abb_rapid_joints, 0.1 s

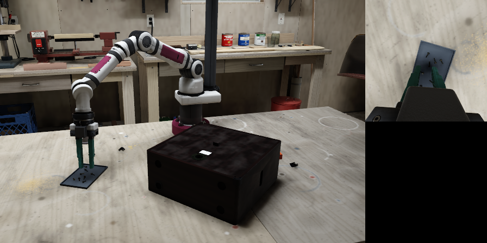R joints 58 58 67 -5 57 -61, 317 -450 52, 18 -4 -98, -31 -95 -2, 24. Camera 1333 -389 553, -91 24 -34, 26 97 0
MoveAbsJ [58.1,57.8,66.6,-5.4,56.7,-61.0], vmax, fine, tool0;
g_MoveTo 24.1;

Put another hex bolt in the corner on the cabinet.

MoveAbsJ [58.7,60.3,65.8,-5.4,54.8,-64.0], vmax, fine, tool0;
